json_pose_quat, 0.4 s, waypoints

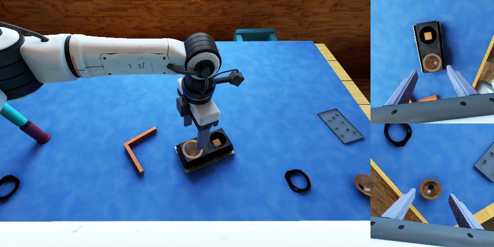R 299 -579 87, 0 0 -100, 71 -70 0, 88. L 411 -26 152, -1 1 -100, -92 -39 1, 77. Base. Head 0 56. Camera 141 0 605, 56 0 -83, 0 -100 0
{"right": {"position": [0.299, -0.579, 0.087], "rotation": [0.001, 0.922, 0.387, 0.001], "gripper": 0.088}, "left": {"position": [0.411, -0.026, 0.152], "rotation": [0.000, -0.833, 0.553, 0.007], "gripper": 0.077}, "base": [0.000, 0.000, 0.000], "head": [-0.002, 0.977]}

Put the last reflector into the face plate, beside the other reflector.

{"right": {"position": [0.295, -0.577, 0.036], "rotation": [-0.003, 0.922, 0.387, 0.003]}, "left": {"position": [0.410, -0.026, 0.152]}}
